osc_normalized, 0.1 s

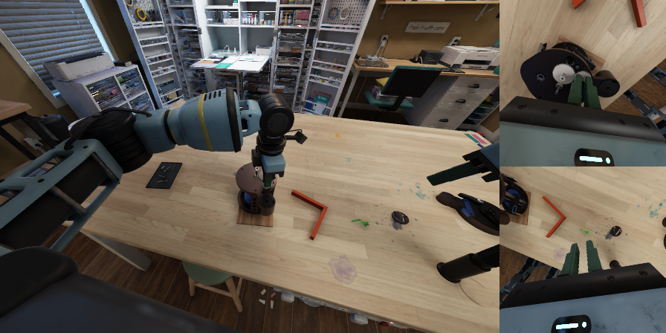R 522 -297 271, 30 21 -93, 57 -82 0, 15. L 532 52 148, 0 -1 -100, -92 -39 0, 6. Base. Head 15 44. Camera 206 21 519, 70 18 -69, 25 -97 0

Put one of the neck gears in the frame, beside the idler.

[0.000, 0.000, 0.000, 0.000, 0.000, 0.000, 0.73, 0.000, 0.000, 0.000, 0.000, 0.000, 0.000, 0.61, 0.000, 0.000, 0.000, 0.000, 0.000]
